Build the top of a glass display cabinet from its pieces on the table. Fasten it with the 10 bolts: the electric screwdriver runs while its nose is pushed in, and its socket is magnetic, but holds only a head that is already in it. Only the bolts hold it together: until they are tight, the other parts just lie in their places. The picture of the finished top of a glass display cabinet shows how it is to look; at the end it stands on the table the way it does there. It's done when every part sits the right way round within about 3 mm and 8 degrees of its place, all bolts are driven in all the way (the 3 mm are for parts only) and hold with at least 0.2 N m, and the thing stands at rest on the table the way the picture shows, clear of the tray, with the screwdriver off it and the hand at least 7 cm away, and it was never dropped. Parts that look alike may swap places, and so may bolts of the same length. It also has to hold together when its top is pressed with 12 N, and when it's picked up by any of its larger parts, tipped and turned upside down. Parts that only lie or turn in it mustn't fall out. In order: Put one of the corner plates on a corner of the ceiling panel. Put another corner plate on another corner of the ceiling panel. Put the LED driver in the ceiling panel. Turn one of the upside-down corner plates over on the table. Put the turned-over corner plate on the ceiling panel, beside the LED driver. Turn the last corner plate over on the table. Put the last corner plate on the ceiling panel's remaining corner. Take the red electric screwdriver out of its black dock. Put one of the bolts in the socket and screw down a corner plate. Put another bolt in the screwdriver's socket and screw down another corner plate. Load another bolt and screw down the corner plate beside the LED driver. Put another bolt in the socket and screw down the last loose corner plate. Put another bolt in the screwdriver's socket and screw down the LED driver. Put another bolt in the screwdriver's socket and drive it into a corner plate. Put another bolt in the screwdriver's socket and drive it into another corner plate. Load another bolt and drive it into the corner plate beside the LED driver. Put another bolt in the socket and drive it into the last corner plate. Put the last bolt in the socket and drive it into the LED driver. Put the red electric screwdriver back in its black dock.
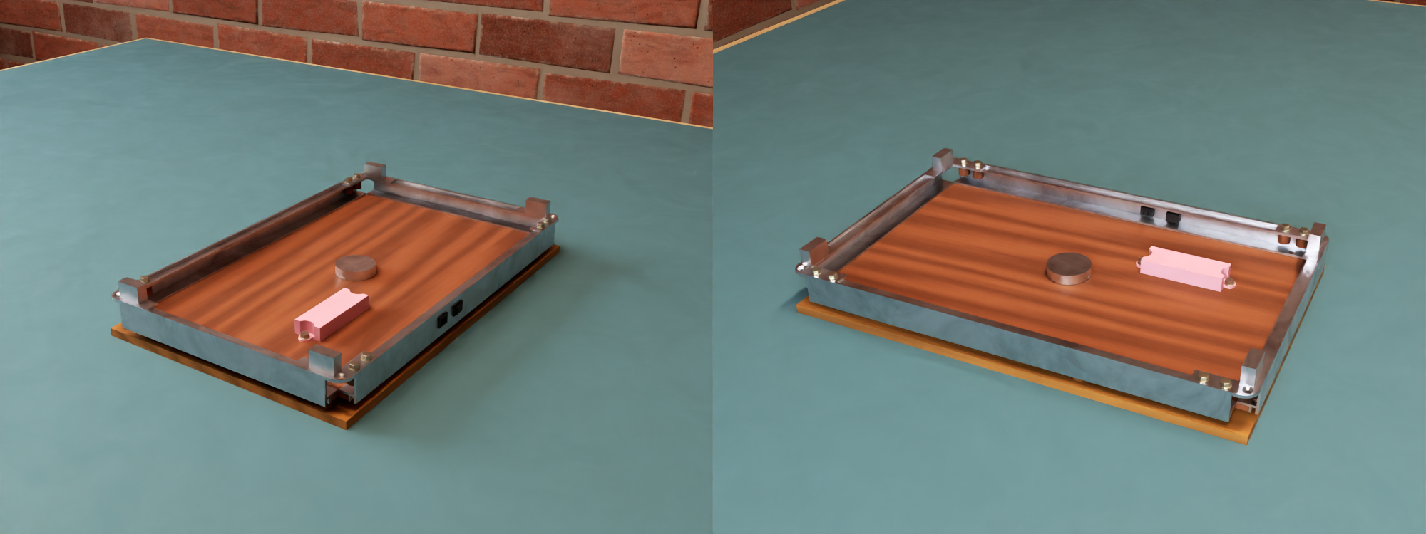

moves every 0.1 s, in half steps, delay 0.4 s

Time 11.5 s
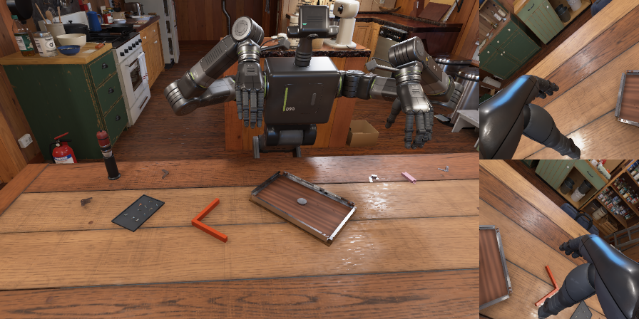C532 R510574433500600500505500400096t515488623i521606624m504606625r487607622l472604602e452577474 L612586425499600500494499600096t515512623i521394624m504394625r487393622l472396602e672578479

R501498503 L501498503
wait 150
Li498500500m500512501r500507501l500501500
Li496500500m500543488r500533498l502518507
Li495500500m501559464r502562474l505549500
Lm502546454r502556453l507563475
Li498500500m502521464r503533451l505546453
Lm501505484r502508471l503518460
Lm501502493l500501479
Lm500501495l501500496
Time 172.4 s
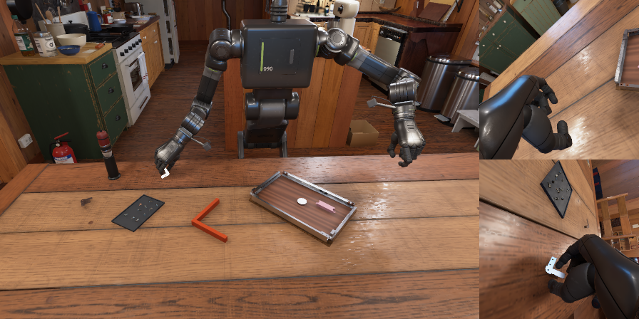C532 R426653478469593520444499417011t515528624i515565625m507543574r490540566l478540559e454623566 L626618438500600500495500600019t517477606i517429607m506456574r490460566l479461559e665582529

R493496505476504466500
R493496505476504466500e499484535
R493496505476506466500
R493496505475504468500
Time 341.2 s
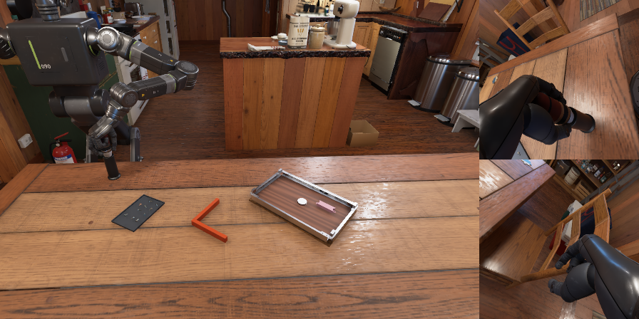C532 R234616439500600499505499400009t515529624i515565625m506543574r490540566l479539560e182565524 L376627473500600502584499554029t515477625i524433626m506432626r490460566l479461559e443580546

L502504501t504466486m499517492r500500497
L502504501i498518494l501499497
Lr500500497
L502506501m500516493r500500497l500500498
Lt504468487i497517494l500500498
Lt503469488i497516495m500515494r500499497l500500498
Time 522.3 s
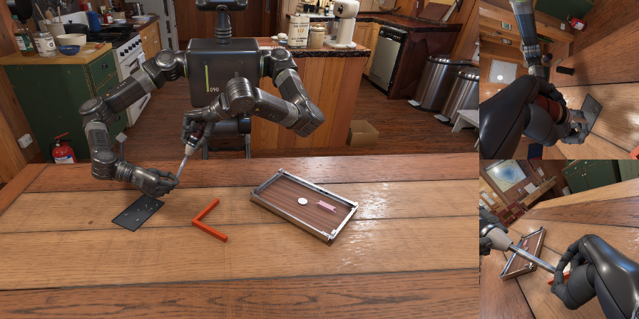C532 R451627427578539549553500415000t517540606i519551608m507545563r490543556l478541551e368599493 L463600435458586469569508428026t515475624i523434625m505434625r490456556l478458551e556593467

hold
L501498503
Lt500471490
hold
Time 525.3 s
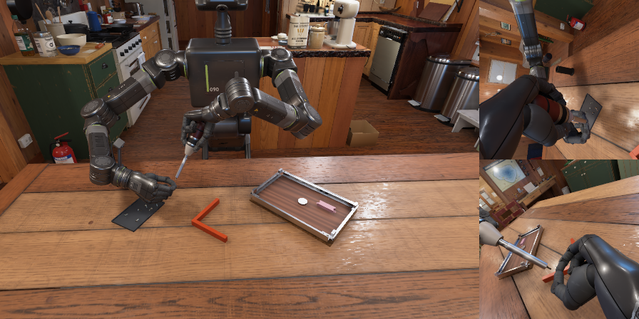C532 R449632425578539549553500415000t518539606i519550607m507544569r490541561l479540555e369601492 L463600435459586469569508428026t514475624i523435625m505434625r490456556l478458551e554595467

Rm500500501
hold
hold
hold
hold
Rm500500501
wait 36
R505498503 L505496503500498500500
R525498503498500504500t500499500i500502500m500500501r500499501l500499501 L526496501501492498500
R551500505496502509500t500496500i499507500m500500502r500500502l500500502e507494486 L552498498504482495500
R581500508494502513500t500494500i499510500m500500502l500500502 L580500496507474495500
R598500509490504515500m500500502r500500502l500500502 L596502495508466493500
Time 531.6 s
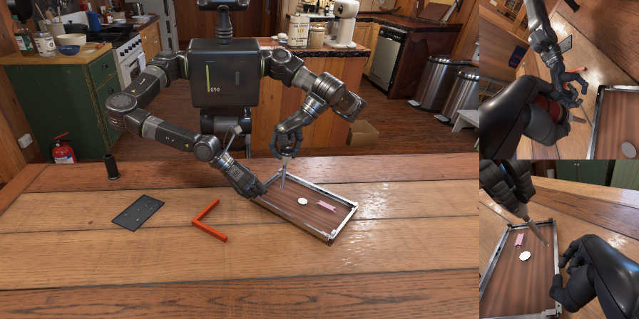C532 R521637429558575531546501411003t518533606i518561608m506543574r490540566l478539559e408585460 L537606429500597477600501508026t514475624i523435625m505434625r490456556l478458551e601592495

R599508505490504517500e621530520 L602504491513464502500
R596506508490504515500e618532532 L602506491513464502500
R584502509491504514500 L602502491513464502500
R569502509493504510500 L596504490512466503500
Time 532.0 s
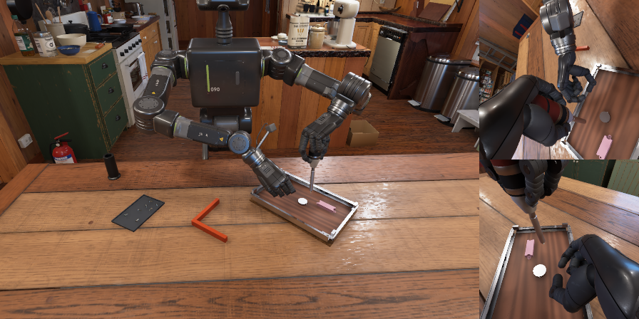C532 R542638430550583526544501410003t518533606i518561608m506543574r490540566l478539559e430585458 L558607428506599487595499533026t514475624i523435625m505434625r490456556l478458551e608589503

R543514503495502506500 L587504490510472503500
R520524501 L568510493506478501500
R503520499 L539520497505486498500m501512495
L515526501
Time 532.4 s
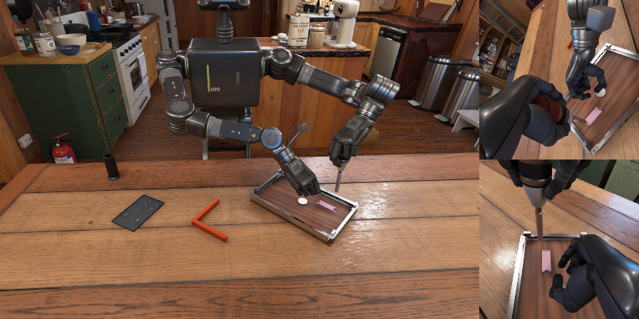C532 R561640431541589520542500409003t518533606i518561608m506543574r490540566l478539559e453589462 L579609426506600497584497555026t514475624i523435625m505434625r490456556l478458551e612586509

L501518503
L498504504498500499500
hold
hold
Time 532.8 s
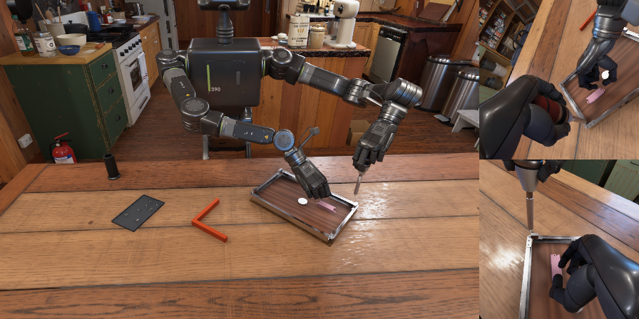C532 R567644431539591518541500409003t518533606i518561608m506543574r490540566l478539559e462590466 L593612425504600504574495567026t514475624i523435625m506434625r490456556l478458551e613585510

Lt502471490
hold
hold
hold
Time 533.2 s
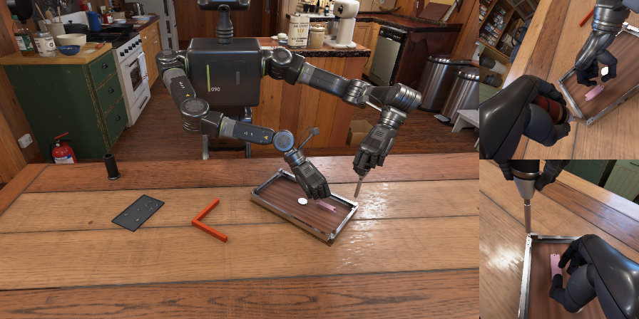C532 R567644431539591517541500409003t518533606i518561608m506543574r490540566l478539559e462591466 L594615425504600504573494568026t514475624i524435625m507434625r490456556l478458551e613586511

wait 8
Lt503470489m499512495
hold
hold
hold
hold
hold
hold
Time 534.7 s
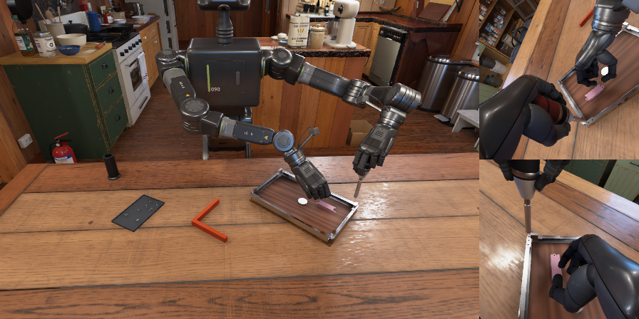C532 R567644431539590517541500409003t518533606i518561608m506543574r490540566l478539559e462591466 L594615425504600504573494568026t514475624i524435625m506434625r490456556l478458551e613586511

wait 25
L496500503
L498506504
L500512504
L500514504
L498512504
hold
hold
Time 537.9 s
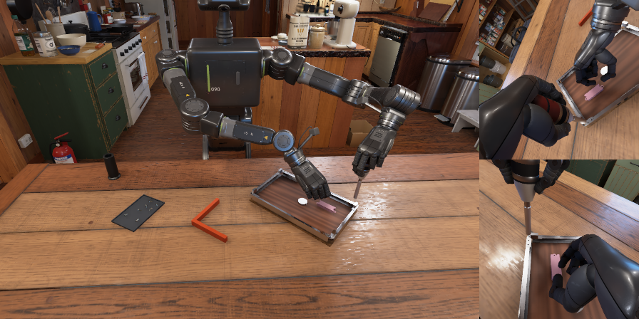C532 R567644431539590517541500409003t518533606i518561608m506543574r490540566l478539559e462591466 L594616425504600504573494568026t514475624i524435625m506434625r490456556l478458551e613587511

hold
hold
hold
L497496501
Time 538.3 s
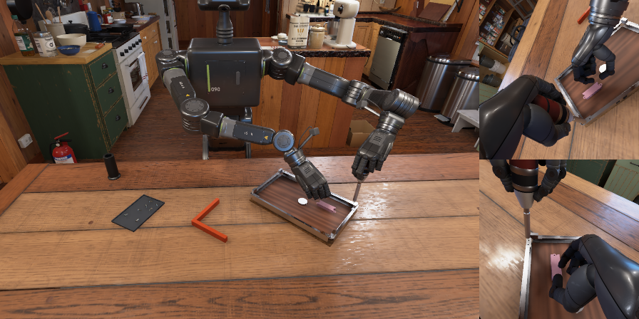C532 R567644431539590517541500409003t518533606i518561608m506543574r490540566l478539559e462591466 L594619425504600504573494568026t514475624i524435625m506434625r490456556l478458551e613587512

L497498501
L497500501
L496502503
L496502503
L496502503
hold
L499500502
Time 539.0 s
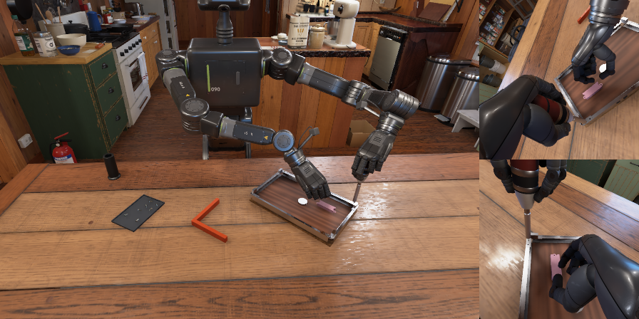C532 R567644431539590517541500409003t518533606i518561608m506543574r490540566l478539559e462590466 L594619425504600504573494568026t514475624i523435625m506434625r490456556l478458551e613588512

Lt502471490
hold
hold
hold
hold
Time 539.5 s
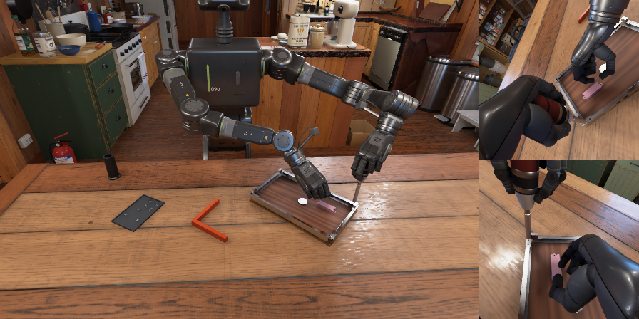C532 R567644431539590517541500409003t518533606i518561608m506543574r490540566l478539559e462591466 L594619425504600504573494568026t514475624i523435625m506434625r490456556l478458551e613588512

hold
hold
Le493518497
L496498503
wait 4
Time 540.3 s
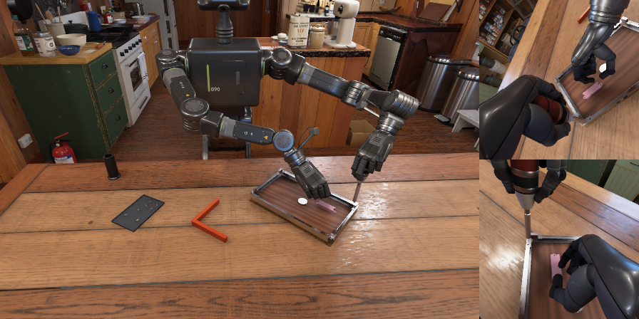C532 R567644431539590517541500409003t518533606i518561608m506543574r490540566l478539559e462591466 L594619425504600504573494568026t514475624i523435625m506434625r490456556l478458551e612589512

hold
hold
L499496502
hold
L497498501
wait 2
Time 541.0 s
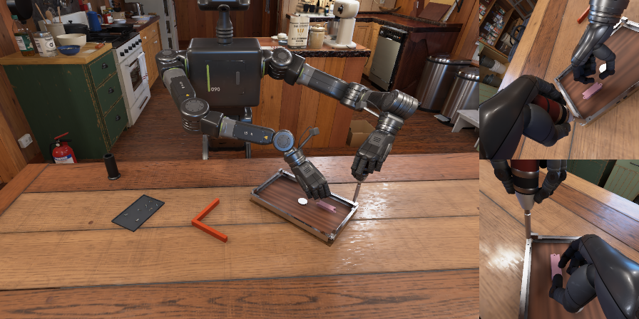C532 R567644431539590517541500409003t518533606i518561608m506543574r490540566l478539559e462591466 L594619425504600504573494568026t514475624i523435625m506434625r490456556l478458551e612590512

hold
L499496502
hold
hold
L496498503
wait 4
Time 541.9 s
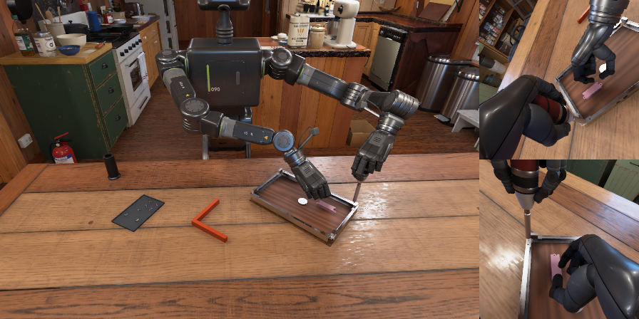C532 R567644431539590517541500409003t518533606i518561608m506543574r490540566l478539559e462591466 L594619425504600504573494568026t514475624i523435625m506434625r490456556l478458551e612590511

L496496503
hold
L496498505
Lt503470489
hold
L497496501
L497498501t503471490
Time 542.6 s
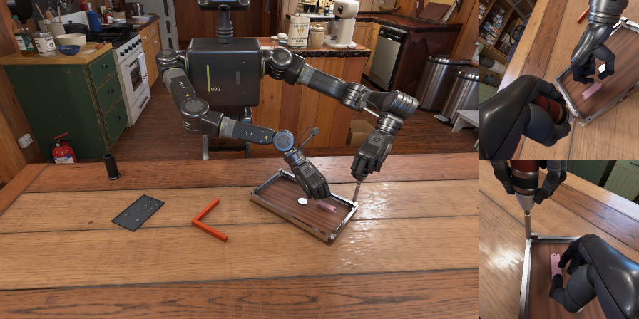C532 R567644431539590517541500409003t518533606i518561608m506543574r490540566l478539559e462591466 L593620425504600504573494568026t514475624i523435625m506434625r490456556l478458551e612590512

hold
L499496502
Lt503470489
hold
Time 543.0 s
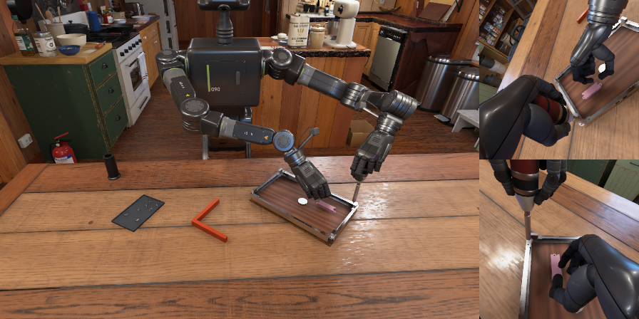C532 R567644431539590517541500409003t518533606i518561608m506543574r490540566l478539559e462590466 L593620425504600504573494568026t514475624i523435625m506434625r490456556l478458551e612590512

hold
L496496503e492520494
hold
L497500501
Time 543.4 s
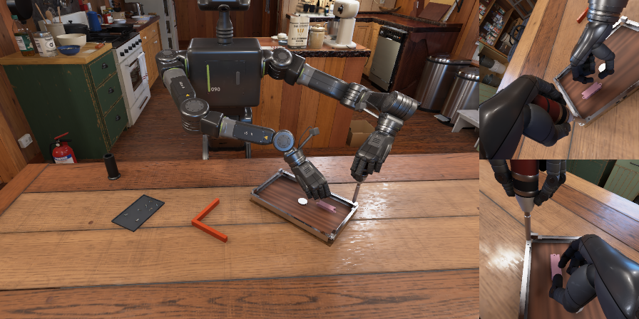C532 R567644431539590517541500409003t518533606i518561608m506543574r490540566l478539559e462590466 L594620425504600504573494568026t514475624i523435625m506434625r490456556l478458551e612590512

L499496502
hold
L496498503
hold
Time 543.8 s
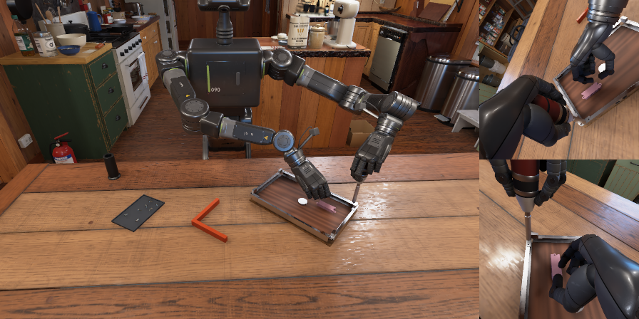C532 R567644431539590517541500409003t518533606i518561608m506543574r490540566l478539559e462591466 L593621425504600504573494568026t514475624i523435625m506434625r490456556l478458551e611593511

hold
hold
hold
Lt503471490
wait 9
L499500502
L499506502
L498508504
L496508503
L499508502i499511497
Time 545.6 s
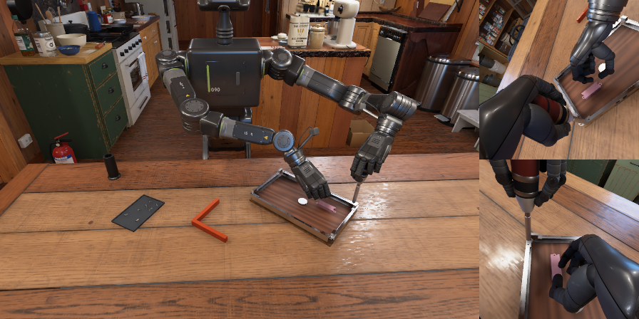C532 R567644431539590517541500409003t518533606i518561608m506543574r490540566l478539559e462591466 L593621425505600504573494568026t514475624i523435625m506434625r490456556l478458551e611593511

hold
hold
L496506503
L496506503500502500500
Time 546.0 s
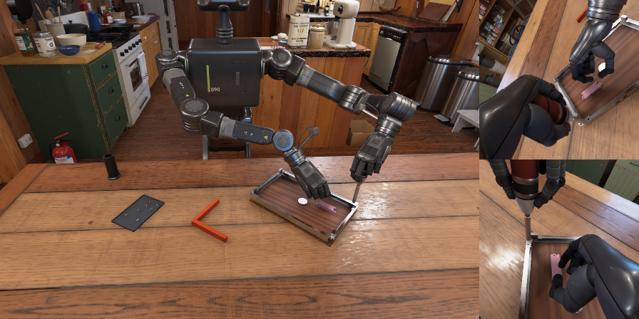C532 R567644431539590517541500409003t518533606i518561608m506543574r490540566l478539559e462591466 L593621425504600504573494568026t514475624i523435625m506434624r490456556l478458551e611593512

hold
hold
L499508502
hold
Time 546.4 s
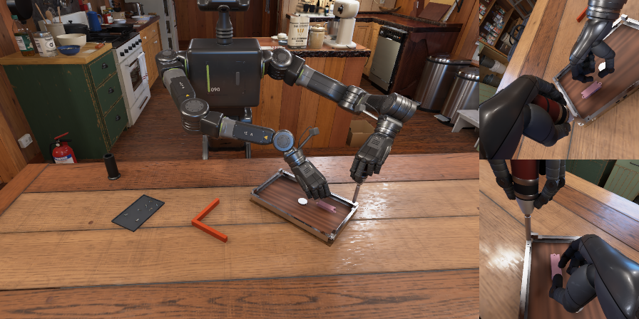C532 R567644431539590517541500409003t518533606i518561608m506543574r490540566l478539559e462591466 L593622425504600504573494568026t514475624i524435625m506434624r490456556l478458551e611593511

hold
hold
L496506503502502501500
hold
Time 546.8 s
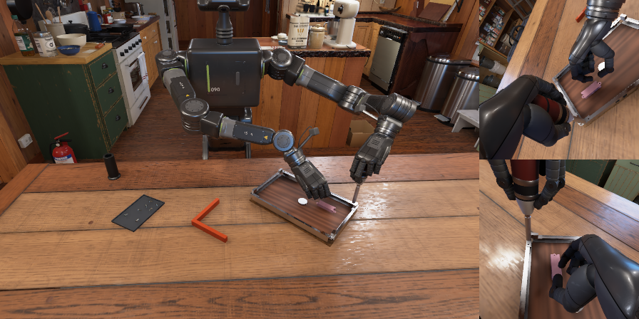C532 R567644431539590517541500409003t518533606i518561608m506543574r490540566l478539559e462591466 L594622425505600503574494567026t515475624i524435625m506434624r490456556l478458551e611593511

hold
L496508503i498511497
hold
hold
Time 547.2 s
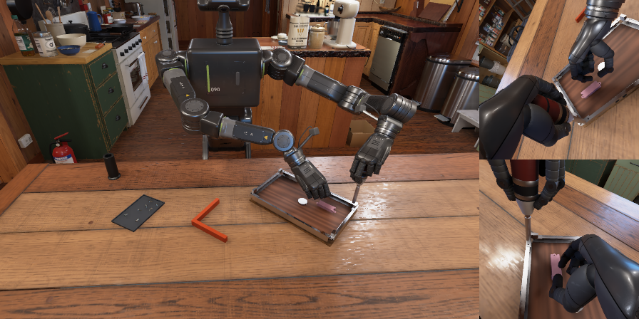C532 R567644431539590517541500409003t518533606i518561608m506543574r490540566l478539559e462591466 L594622425504600504574494567026t514475624i524435625m506434624r490456556l478458551e611593511

hold
hold
hold
hold
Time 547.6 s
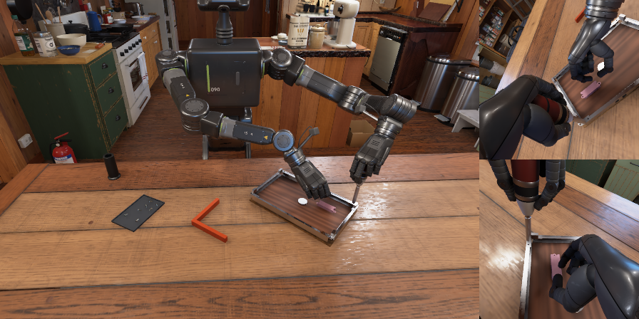C532 R567644431539590517541500409003t518533606i518561608m506543574r490540566l478539559e462591466 L593622425504600504574494567026t514475624i524435625m506434624r490456556l478458551e611593511

L498508504500502500500
hold
hold
hold
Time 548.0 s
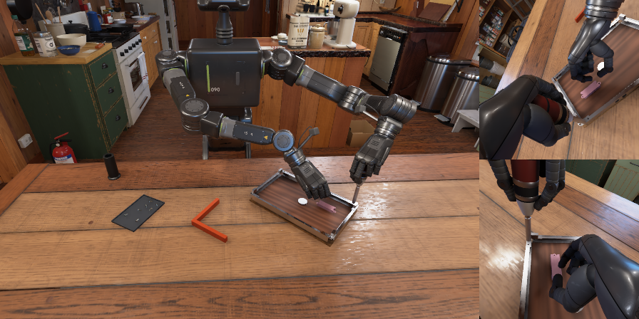C532 R567644431539590517541500409003t518533606i518561608m506543574r490540566l478539559e462591466 L593623425504600504574494567026t514475624i524435625m506434624r490456556l478458551e611593511

hold
Lm500511496
L497496501500500500500t497471489i498513496
Lt493471489
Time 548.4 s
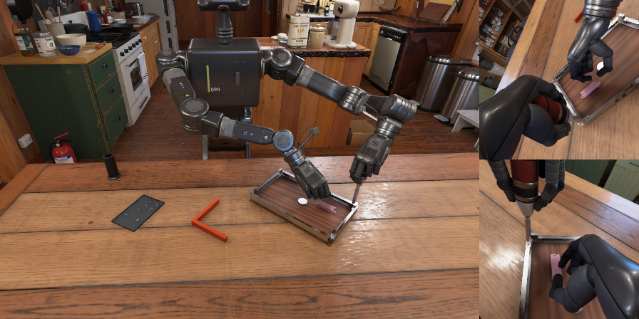C532 R567644431539590517541500409003t518533606i518561608m506543574r490540566l478539559e462591466 L594623425505600503575494566026t515475624i524435625m506434624r490456556l478458551e611594511

Li498512496
hold
Lt495471489
Lt494471489
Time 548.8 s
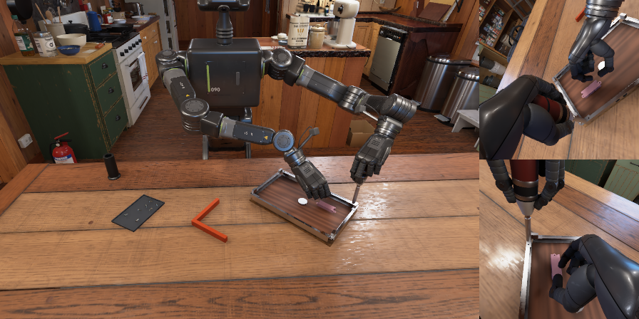C532 R567644431539590517541500409003t518533606i518561608m506543574r490540566l478539559e462591466 L594622425505600503574494567025t520475624i524435625m505435624r490456556l478458551e611593512

hold
L499498502
L498494504t494471489
L500494504
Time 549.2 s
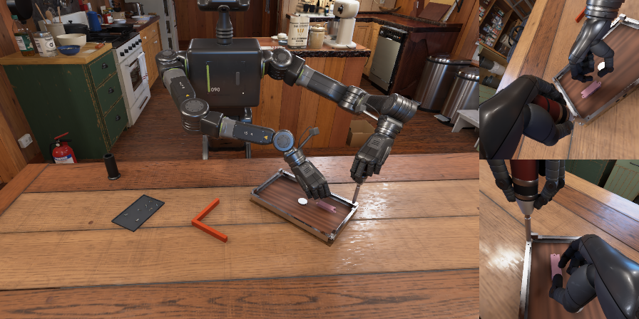C532 R567644431539590517541500409003t518533606i518561608m506543574r490540566l478539559e462591466 L594622425505600503574494567025t519475624i524435625m505435624r490456556l478458551e611593511

Li498511497
L499500502t494471490
L497508501
L497510501
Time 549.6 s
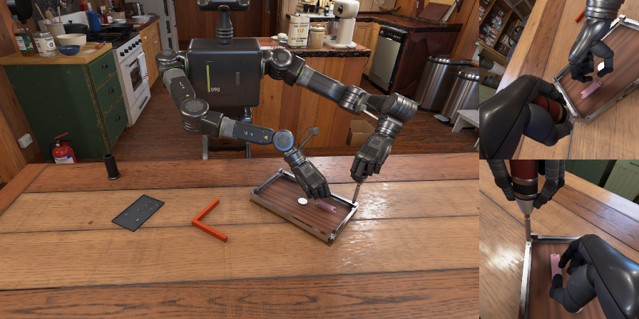C532 R567644431539590517541500409003t518533606i518561608m506543574r490540566l478539559e462591466 L594622425504600504574494567025t518475624i524435625m505434624r490456556l478458551e611593511

Lt494471489
Lt493471489
Lt491471489
L499500502
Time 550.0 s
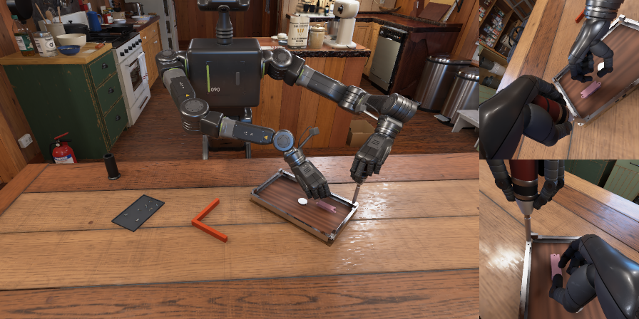C532 R567644431539590517541500409003t518533606i518561608m506543574r490540566l478539559e462591466 L594622426504600503574495567025t517475624i524435625m506434624r490456556l478458551e611593512

L499492502
L499490502
hold
L497500501t493471489
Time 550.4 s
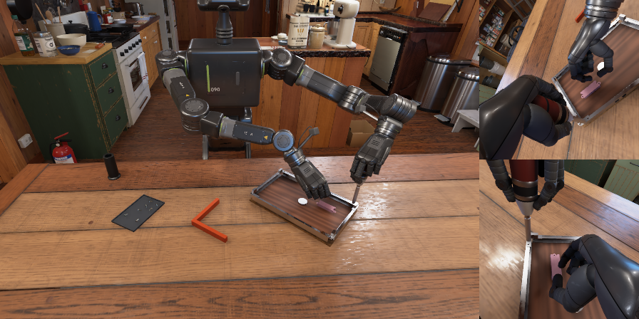C532 R567644431539590517541500409003t518533606i518561608m506543574r490540566l478539559e462591466 L594622426504600503574495567025t516475624i524435625m506434624r490456556l478458551e611593512

L497508501
L499510502
hold
hold
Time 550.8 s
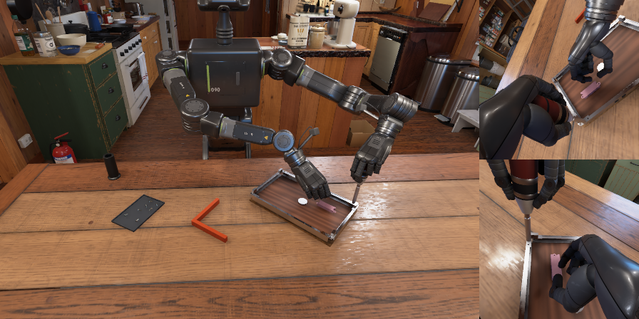C532 R567644431539590517541500409003t518533606i518561608m506543574r490540566l478539559e462591466 L594622426504600504574494567026t516475624i524435625m506434625r490456556l478458551e611593511

Lm501511496
L499500502t493471489
L500492500
L500492500
